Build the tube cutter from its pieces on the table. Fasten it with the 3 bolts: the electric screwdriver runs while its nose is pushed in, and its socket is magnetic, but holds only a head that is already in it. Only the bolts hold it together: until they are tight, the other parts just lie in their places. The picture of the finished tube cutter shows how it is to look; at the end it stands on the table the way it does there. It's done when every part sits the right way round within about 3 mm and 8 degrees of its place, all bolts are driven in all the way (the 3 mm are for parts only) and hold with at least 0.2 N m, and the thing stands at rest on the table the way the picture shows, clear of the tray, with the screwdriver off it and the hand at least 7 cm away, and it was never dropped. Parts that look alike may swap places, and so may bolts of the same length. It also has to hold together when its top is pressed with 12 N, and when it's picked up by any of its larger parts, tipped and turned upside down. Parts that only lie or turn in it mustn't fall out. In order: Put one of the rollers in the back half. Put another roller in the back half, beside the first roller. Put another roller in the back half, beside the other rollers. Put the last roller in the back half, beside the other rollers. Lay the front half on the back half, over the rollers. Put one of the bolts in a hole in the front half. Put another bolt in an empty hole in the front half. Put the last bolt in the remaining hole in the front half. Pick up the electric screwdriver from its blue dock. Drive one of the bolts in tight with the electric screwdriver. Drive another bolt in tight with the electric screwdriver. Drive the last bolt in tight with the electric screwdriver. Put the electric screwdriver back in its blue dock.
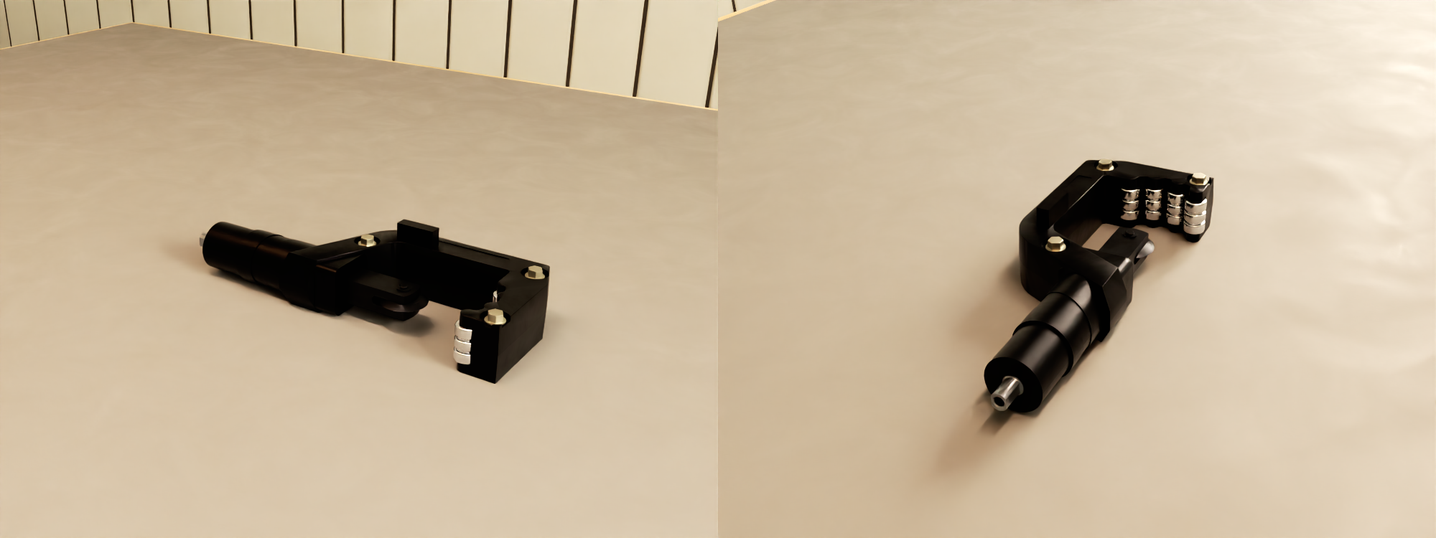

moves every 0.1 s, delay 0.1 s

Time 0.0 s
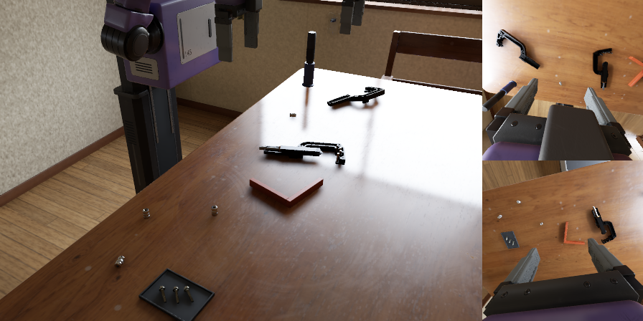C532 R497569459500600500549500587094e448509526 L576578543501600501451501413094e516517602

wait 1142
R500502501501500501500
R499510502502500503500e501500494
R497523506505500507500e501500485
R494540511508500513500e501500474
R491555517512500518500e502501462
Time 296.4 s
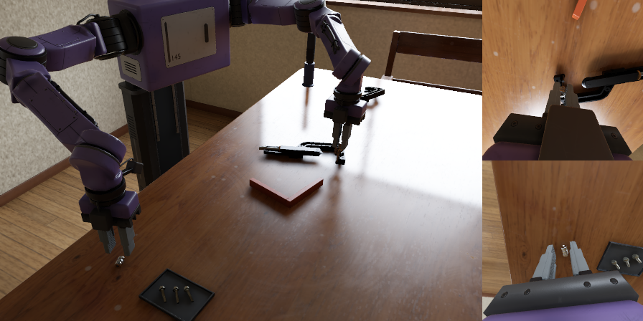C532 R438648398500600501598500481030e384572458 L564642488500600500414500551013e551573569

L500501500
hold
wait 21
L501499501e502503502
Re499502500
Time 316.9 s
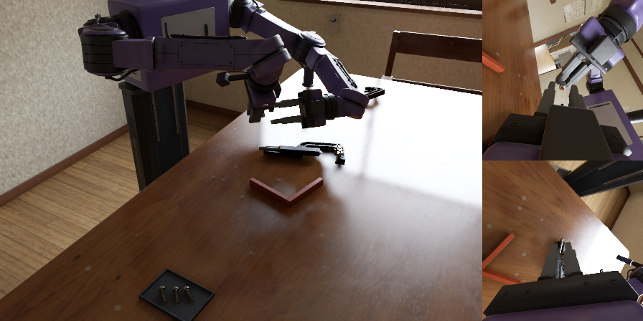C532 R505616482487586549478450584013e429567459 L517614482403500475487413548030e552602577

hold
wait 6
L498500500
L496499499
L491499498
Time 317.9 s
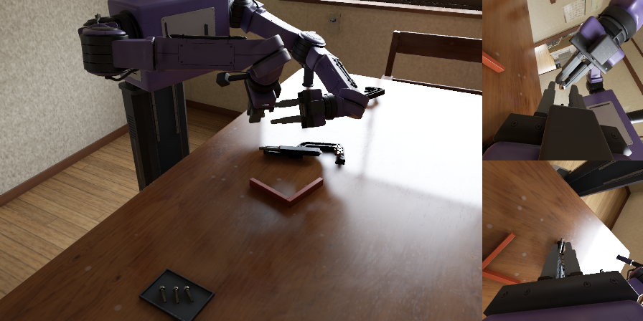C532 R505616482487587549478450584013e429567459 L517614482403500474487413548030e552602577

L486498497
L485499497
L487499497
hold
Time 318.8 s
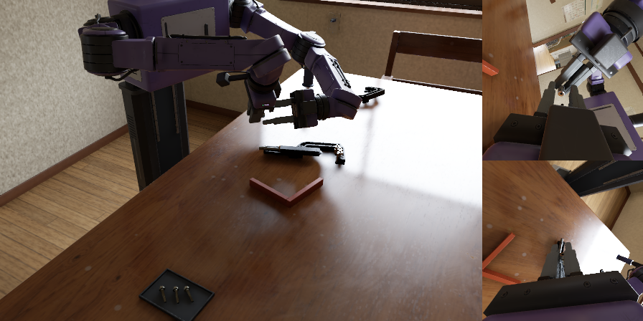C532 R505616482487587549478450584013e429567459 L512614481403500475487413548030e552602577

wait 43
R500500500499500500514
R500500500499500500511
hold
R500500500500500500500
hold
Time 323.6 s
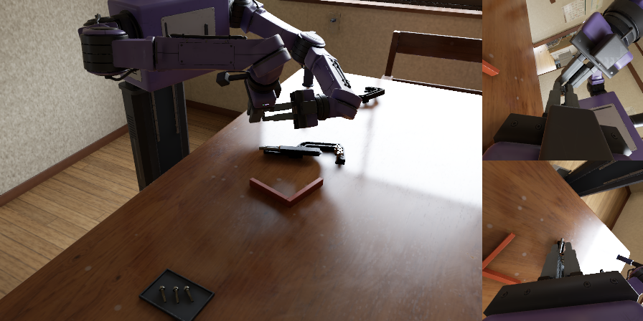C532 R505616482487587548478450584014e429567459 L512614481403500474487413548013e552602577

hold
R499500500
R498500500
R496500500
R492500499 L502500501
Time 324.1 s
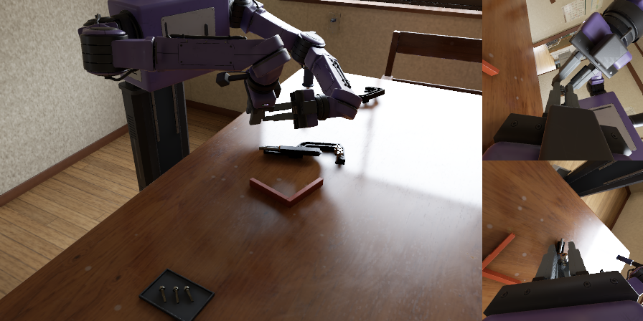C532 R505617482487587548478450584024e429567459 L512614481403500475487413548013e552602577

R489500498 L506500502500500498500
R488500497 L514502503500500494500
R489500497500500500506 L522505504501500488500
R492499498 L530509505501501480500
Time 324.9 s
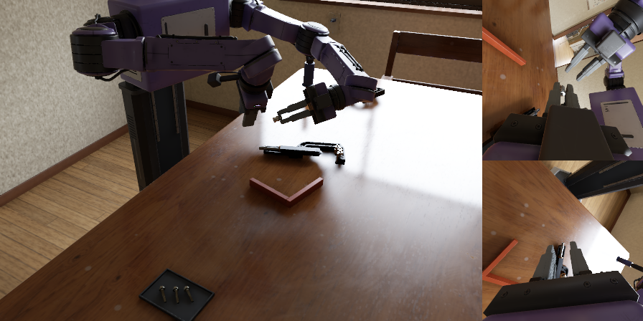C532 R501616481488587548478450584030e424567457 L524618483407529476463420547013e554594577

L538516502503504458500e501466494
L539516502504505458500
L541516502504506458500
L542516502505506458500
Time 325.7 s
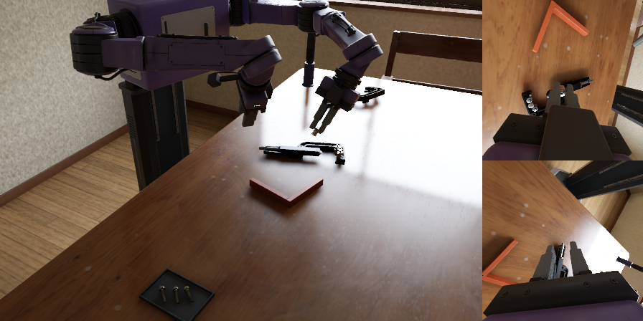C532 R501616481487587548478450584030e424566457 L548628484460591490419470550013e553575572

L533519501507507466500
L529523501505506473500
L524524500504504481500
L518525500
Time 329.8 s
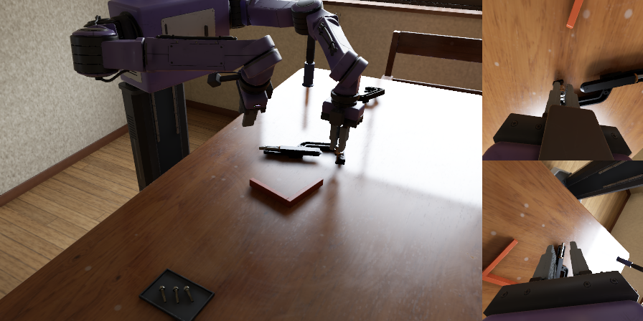C532 R501616481487587548478450584030e424567457 L562642485500600499417500556013e549574567

L499503500
L499503500
L499503500
L499504500
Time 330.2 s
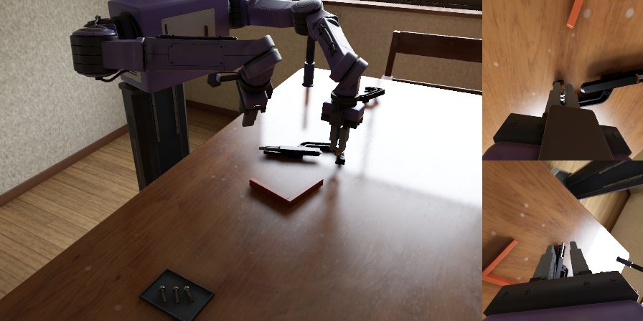C532 R501616481487587548478450584030e424567457 L562643485500600499417500556013e549575567

L499504499500500501500
L499503500
L500502502
L499501501
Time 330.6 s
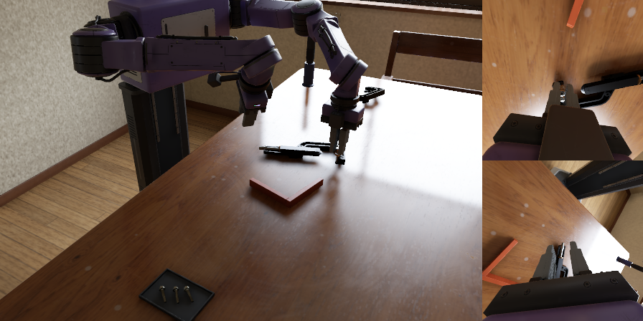C532 R501616481487587548478450584030e424567457 L562644485499600500417500556013e549575566

L498501500
L498502500
L499504500
L500506501
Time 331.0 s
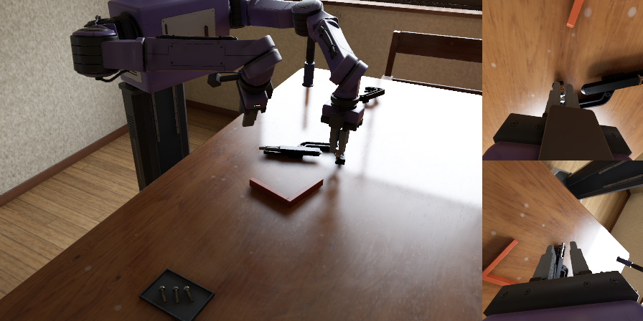C532 R501616481487587548478450584030e424567457 L562644485499600499417500556013e549575567

L500507501
L500507501
L500508501
L500508501
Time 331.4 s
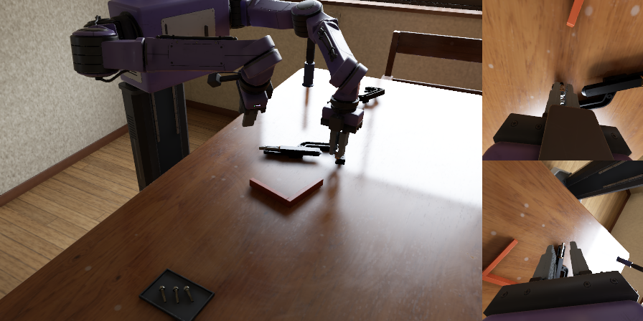C532 R501616481487587548478450584030e424567457 L562646485499600499417500556013e549576566

L500508501
hold
hold
hold
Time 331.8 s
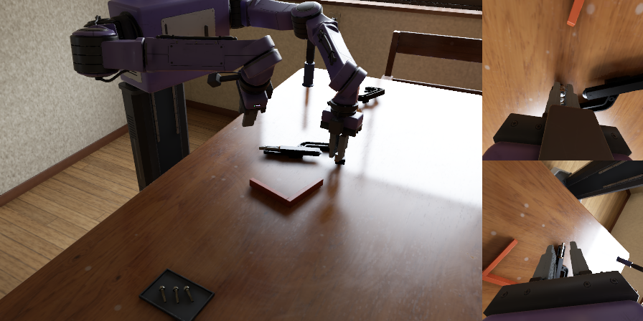C532 R501616481487587548478450584030e424567457 L562649485499600499417499556013e549577566

hold
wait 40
L500500501500500500514
L500500501500500500505
hold
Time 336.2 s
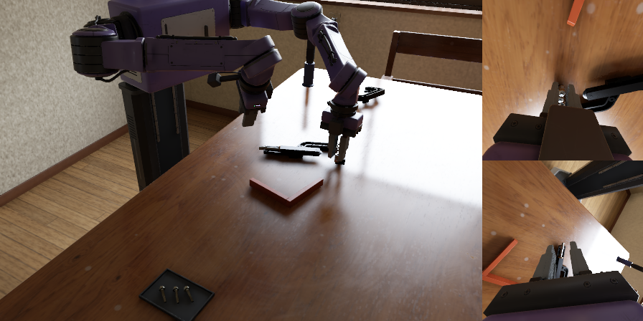C532 R501616481487587548478450584030e424567457 L562649485499600499417499556027e549577566

L500500500
L500499499
L500497499
L500493500
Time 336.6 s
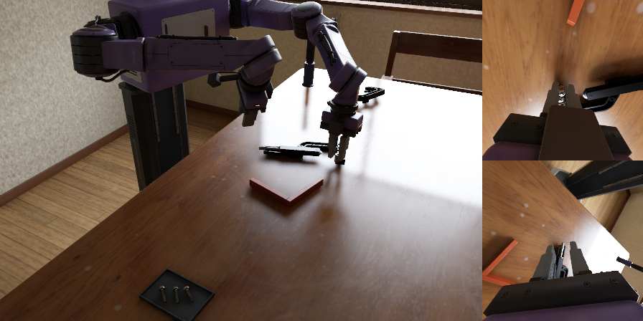C532 R501616481487587548478450584030e424567457 L562649485499600499417500556018e549577566

L500486500
L500479501
L500473500
L500471500
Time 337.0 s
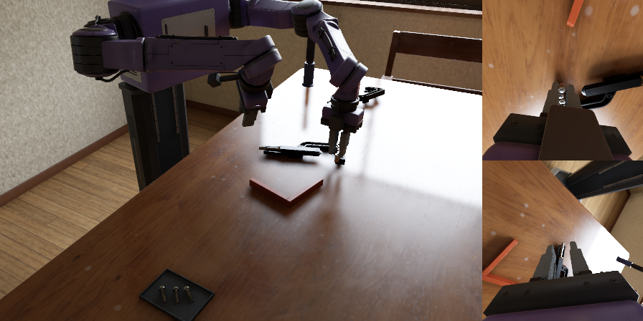C532 R501616481487587548478450584030e424567457 L562645485499600499417500556018e549576567

L499475500e500491501
L500481500
hold
hold
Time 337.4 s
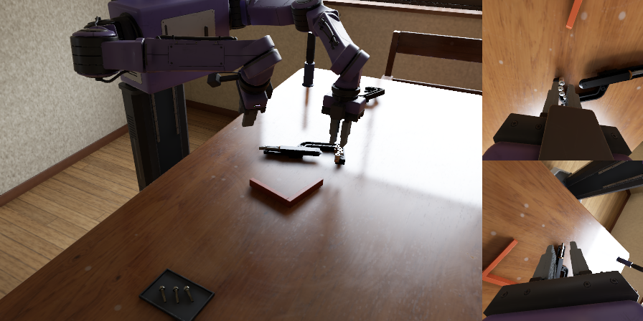C532 R501616481487587548478450584030e424567457 L562638485499600499417500556018e549572567

hold
hold
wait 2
B500500501
R502500502500499500500 L502500503 B500500510
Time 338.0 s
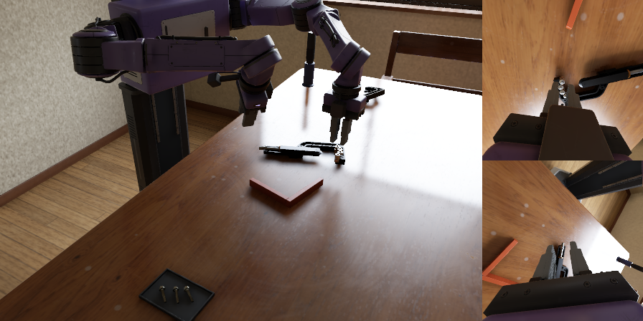C532 R501616481487587548478450584030e424568457 L562637485499600499417500556018e549572567

R509500506500497500500 L509500512500498500500 B500500527
R520500514500494500500 L519499526500494500500 B500500547
R530500522500492501500 L528500540500491500500 B500500562
R531500527499491501500 L528500545500491500500 B500500568
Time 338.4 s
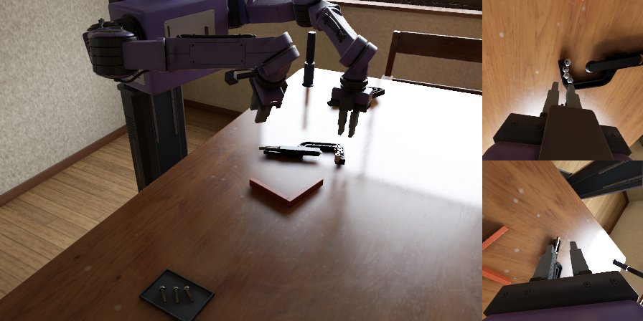C532 R511616488482586547468450580030e434567458 L572637499500600499411500546018e551571577

R524500523499492500500 L520500539500493500500e515496535 B500500565
R511500513 L508499521 B500500554
R498499498500500499500 L497499498501500500500 B500500537
R486499483500505499500 L489499474501504500500 B500500517
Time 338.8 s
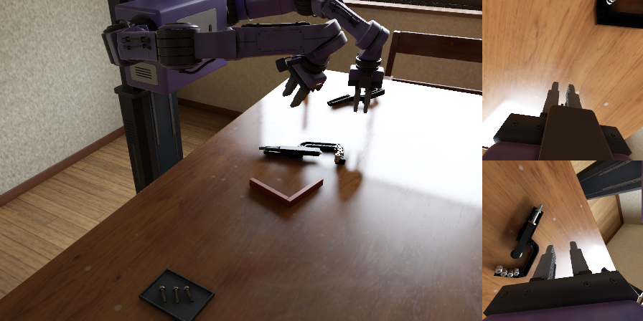C532 R533616510470587540450450571030e466567466 L588637535500600499403500524018e554569608

R478500472501509500500e470502476 L485500457501508500500
R476500469501509500500 L483500452500509500500
R479500476501508500500 L485499461500508500500
R487500485 L489500475
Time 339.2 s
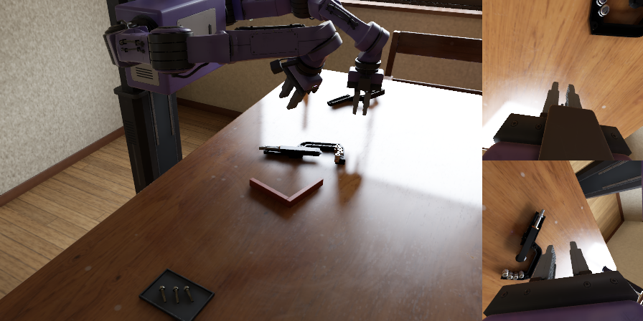C532 R528616504474587543454450573030e463567462 L585637526499600500404499529018e551570603

R493500494
L498500495
hold
hold
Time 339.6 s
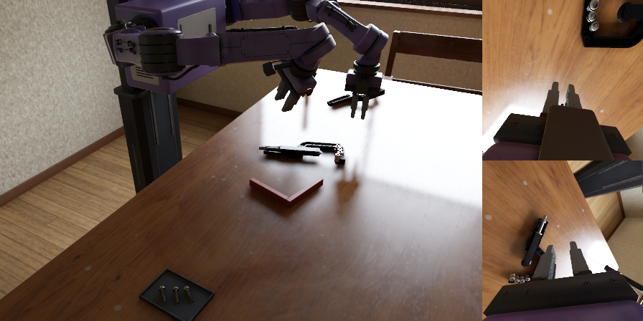C532 R526616501475587543456450575030e458567459 L583637522499600499405499532018e549571597

hold
hold
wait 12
L500498501500501500518
L501493502500502500500
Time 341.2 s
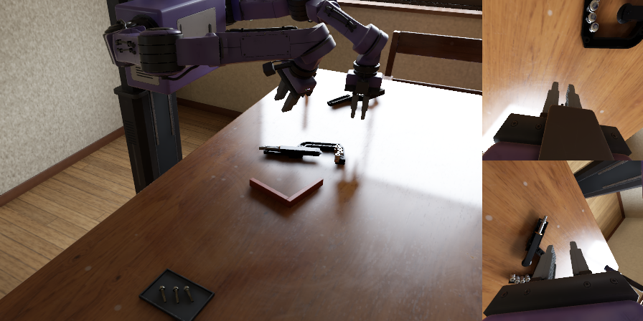C532 R525616501475587543456450575030e458567459 L583637522499600499405499532018e548571597

L503486506499504499500
L505479511498507498500
L509475520497509497500
L513476530497512497500
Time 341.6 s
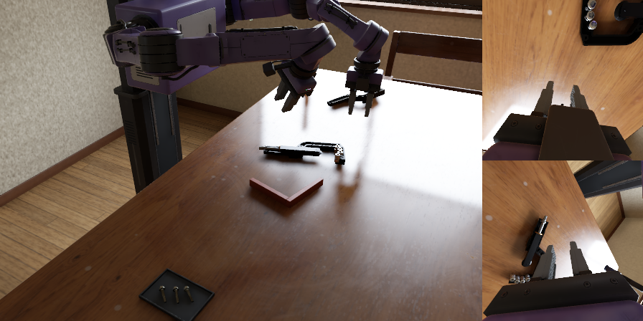C532 R525617501475586543456450575030e458567459 L584634523500600499406500535036e549569599

L518481540497514497500
L522489549497515497500e512497553
L525496556497515497500
L527501561497515496500
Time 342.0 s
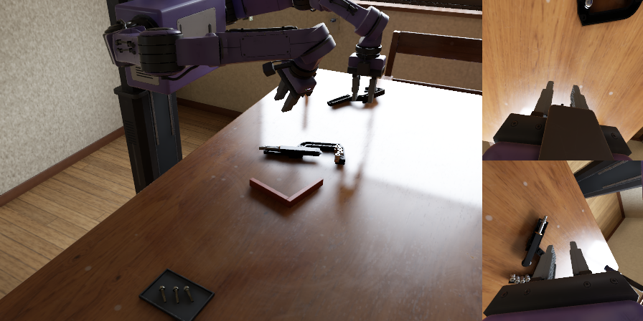C532 R525616501475586543456450575030e458567459 L589627533503600495412505547036e552565611

L528504563497515496500
L528506565497515495500e501510560
L528507565498515495500
L528507565498515495500
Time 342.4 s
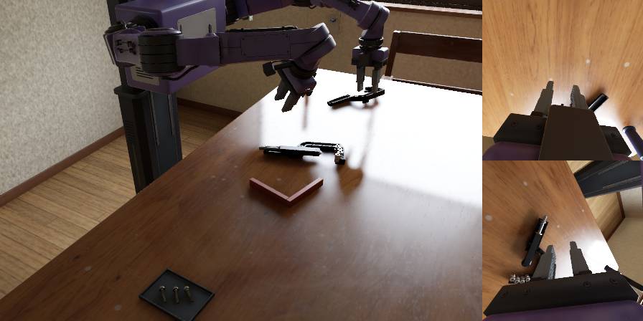C532 R525616501475586543456450575030e458568459 L597628551506599491421511560036e554567630

L528506564498515495500
L527506564498515495500e491514549
L525508561498514495500
L523512556499513496500
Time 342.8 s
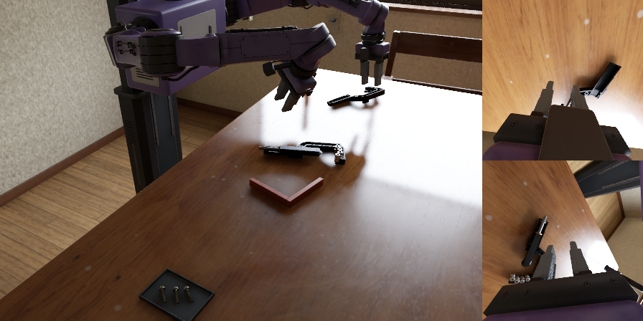C532 R525616501475586543456450575030e458568459 L606630571510599487432516571036e552570646

L520516548499511496500
L516520539499509497500
L512523529500506497500
L508525521
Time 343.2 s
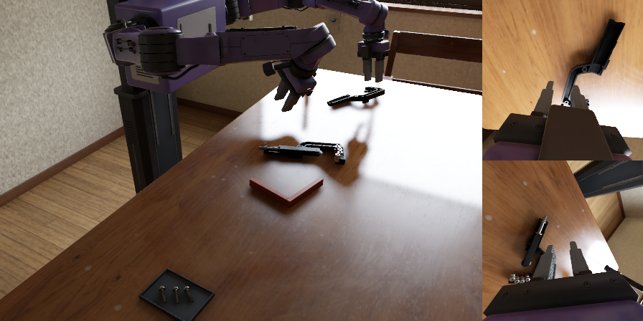C532 R525616501475587543456450575030e458567459 L612634586512598484442520579036e549574657

L505522514500502499500
L503518508
L502511504
hold
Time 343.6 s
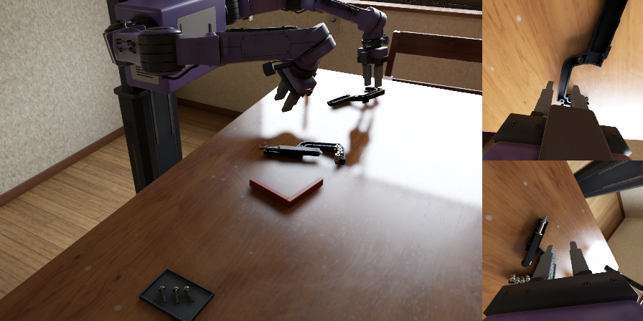C532 R525616501475587543456450575030e458567459 L614641592513598483445521581036e548577659

hold
hold
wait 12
L500502499
L501504499
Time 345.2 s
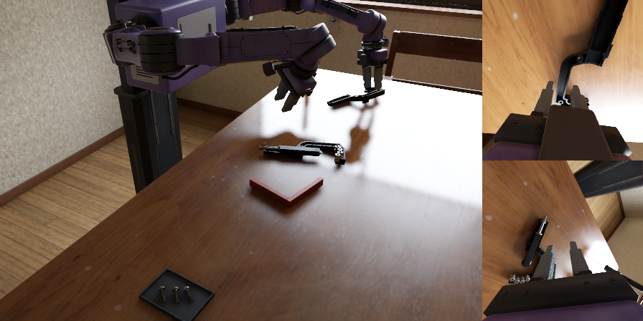C532 R525616501475587543456450575030e458567459 L614643592513598483445521581036e548577659

L501509499
L501513499501500501500e502507496
L501517498
L502518497
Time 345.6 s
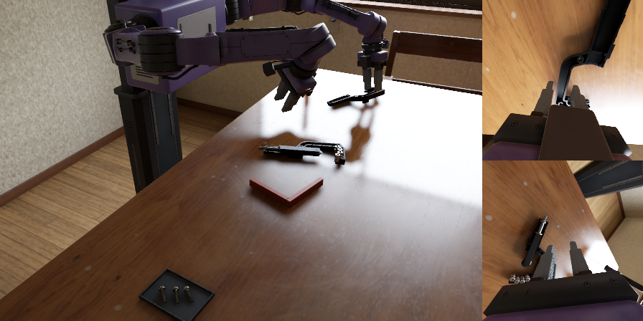C532 R525616501475587543456450575030e458567459 L615645592512598484445521581036e549578659

L502516498
L502512498
hold
hold
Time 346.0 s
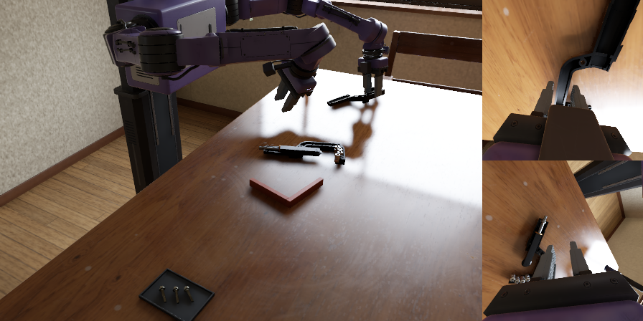C532 R525616501475587543456450575030e458567459 L615650591512598484445520581036e549580657

hold
hold
L500500500500499501464
hold
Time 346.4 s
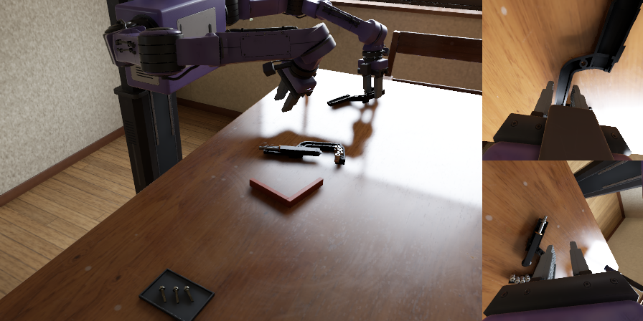C532 R525616501475587543456450575030e458567459 L615650591512598484445520581036e550580657

hold
L500500500500500500500
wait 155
R500500500501499499500 L500498500
R500499501503496498500 L499496500
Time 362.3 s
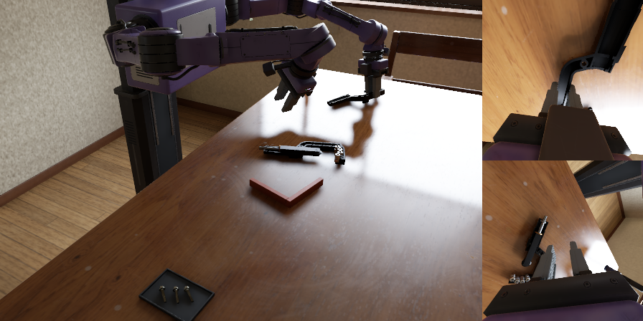C532 R525616501475587543456450575030e458567459 L615650591511598484445519581020e550580656

R499499501507492495500 L499490500
R499499502511487491500 L499482499
R498499502516482487500 L500475499
R498499503520477483500 L500469499
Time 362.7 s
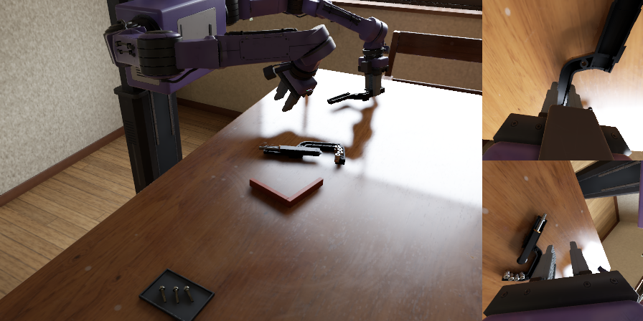C532 R525616502476585547448447567030e457569458 L615648591511598484445519581020e549579657

R497498504522475480500 L500466500
R497498504523474478500e491527493 L501465500
R497497504523474477500 L499464499499500500500
R497498503523475475500 L495464496498501500500
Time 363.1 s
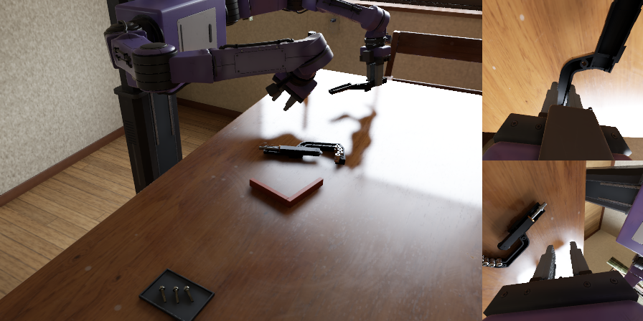C532 R525616503478577560423449538030e455575456 L616638591512598484445520581020e549576657

R498497503523476474500 L488465489495503500500
R498498503523477473500 L479469482491505500500
R498498503522478472500e491527497 L469475473485507499500
R498498504522480471500 L459480465480509498500
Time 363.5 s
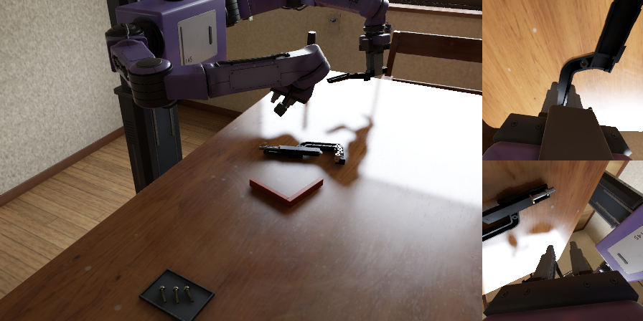C532 R524615503481567572406467506030e452583454 L612628588512597479447524581020e548574659

R498497504522481470500 L451484459476511498500
R498497504522482469500 L446487454474512497500
R498496503521483467500 L444489452474512496500
R498497503521485467500e490526502 L443491451473512496500
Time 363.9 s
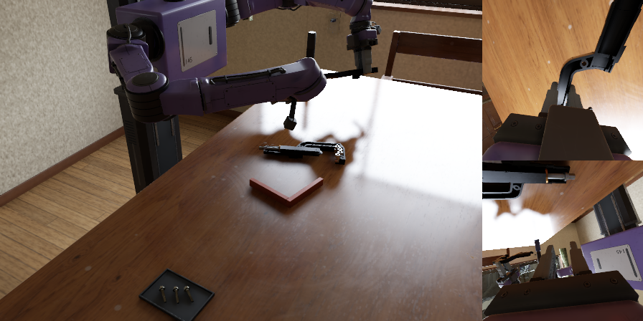C532 R524615505484555582402499482030e450591454 L598623576511589455457545578020e544576667

R498497503520486466500 L441490451473511495500e487510519
R498497503520487465500 L439489452473511495500
R498498503519489464500 L438489452473510494500
R499496503519490464500 L438488452472510493500
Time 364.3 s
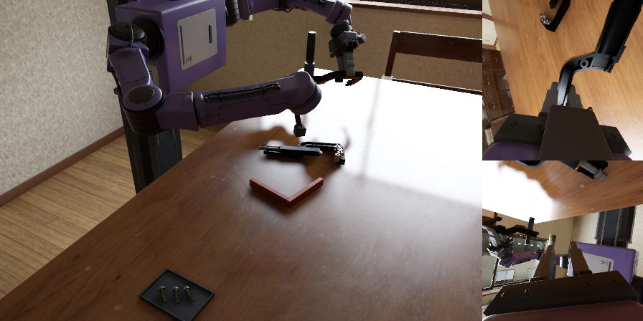C532 R523614505488541590412538471030e447598454 L581621561509573432468567567020e540578673

R499496503519491463500 L439489452472509493500
R499497503518492463500 L438489452472509492500
R499497503517494464500e491516505 L440489454473508492500
R499497503516496466500e490510502 L442489457475508492500e509517488
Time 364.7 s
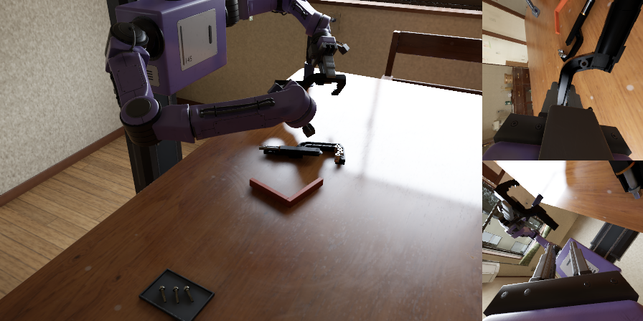C532 R523613506493527596436573475030e444606455 L563618546507551414480585548020e538581675

R499497503515497468500 L444489459476507493500
R499498502513499469500e491508501 L447489463478507494500e506548484
R499497502512500471500e492506501 L449488465478506494500
R499497503511500472500 L452487467478505494500
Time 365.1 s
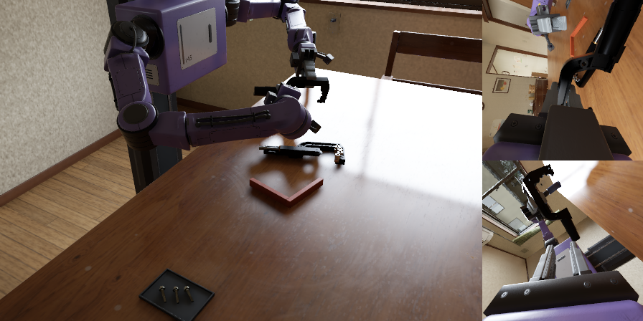C532 R523612507496513599465593486030e442609456 L547615534503529404490595528020e541587671

R498497506511501473500 L454487468478504494500e487580476
R496498510510501476500 L460488471480503494500
R496499513508501482500 L469491477484501496500e478568477
R495500514505501488500 L479493485488500497500
